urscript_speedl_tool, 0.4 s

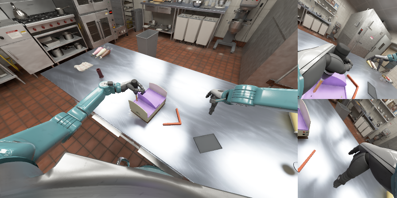R 347 465 338, 0 100 0, 19 0 98, 71, tips 15 -12 123, 15 106 124, 7 43 74. L -36 440 423, 87 21 -45, -47 6 -88, 0, tips 15 -44 122, 21 -47 124, 5 -39 121. Base. Head 11 51. Camera 674, 0 78 63, 100 0 0

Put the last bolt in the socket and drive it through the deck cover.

speedl(in_tool([0.000, 0.000, 0.000, 0.00, 0.00, 0.00]), a=5) # right
rq_move(65) # right
set_thumb([0.000, 0.000, 0.000]) # right
set_index([0.000, 0.000, 0.000]) # right
set_middle([0.000, 0.000, 0.000]) # right
speedl(in_tool([-0.006, 0.006, -0.002, 0.00, 0.00, 0.00]), a=5) # left
rq_move(255) # left
set_thumb([0.000, 0.000, 0.000]) # left
set_index([0.000, 0.000, 0.000]) # left
set_middle([0.000, 0.000, 0.000]) # left
set_base([0.000, 0.000, 0.000])
set_head([0.00, 0.00])
